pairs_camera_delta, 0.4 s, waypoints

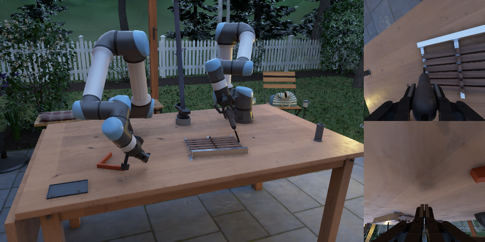R -171 170 1221, 30 52 80, -88 -18 45, 1. L 252 -38 1444, 36 90 27, -93 33 13, 34. Camera 612, 1 -95 -32

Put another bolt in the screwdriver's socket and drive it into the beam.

R: position x=+75 y=-4 z=+35 rotation rx=+14.6 ry=-12.1 rz=-10.8 grip=-1 | L: position x=+0 y=-1 z=+0 rotation rx=+0.1 ry=+0.0 rz=+0.0 grip=-10
